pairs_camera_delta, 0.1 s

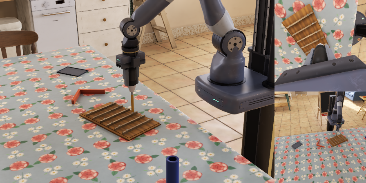R -24 -40 1641, 2 91 41, 83 -25 50, 36. Base. Camera 773, -3 -92 -40

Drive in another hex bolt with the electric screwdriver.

position x=+0 y=+2 z=+1 rotation rx=-0.1 ry=+0.0 rz=+0.1 grip=-36 | base forward=+0 left=+0 turn_left=+0.0
